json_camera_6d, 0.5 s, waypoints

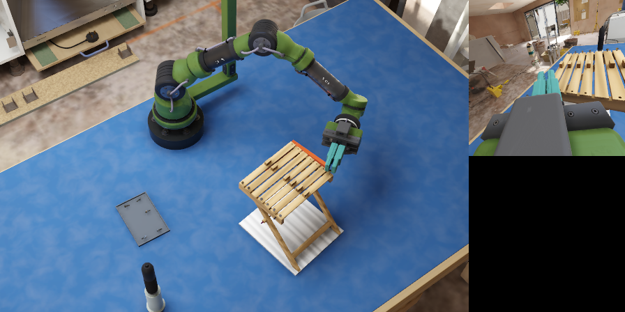R 245 25 1677, -37 75 -56, -93 -27 25, 6. Camera 1605, 0 -59 -81
{"arm": {"position": [0.245, 0.025, 1.677], "rotation": [-0.031, -0.606, -0.795, -0.930, -0.274, 0.245], "gripper": 0.006}}

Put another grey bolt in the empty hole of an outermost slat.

{"arm": {"position": [0.245, 0.026, 1.680], "rotation": [-0.032, -0.602, -0.798, -0.929, -0.276, 0.245], "gripper": 0.000}}
